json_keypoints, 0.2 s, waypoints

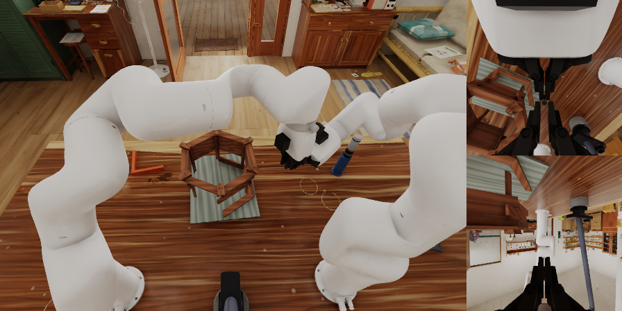R 352 -215 237, -47 83 -31, -87 -50 0, 2. L 334 -182 275, 0 0 -100, -87 -50 0, 11. Camera -83 -3 804, 64 -2 -77, -4 -100 0
{"right": {"points": [408.9, -313.7, 273.8, 361.6, -209.3, 236.6, 342.8, -220.0, 236.6]}, "left": {"points": [333.9, -182.0, 395.1, 320.3, -189.7, 275.1, 347.3, -174.1, 275.1]}}

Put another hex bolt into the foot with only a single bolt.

{"right": {"points": [409.0, -313.7, 273.8, 360.9, -209.7, 236.6, 343.6, -219.6, 236.7]}, "left": {"points": [334.4, -181.9, 393.6, 320.9, -189.7, 273.6, 347.8, -174.1, 273.6]}}
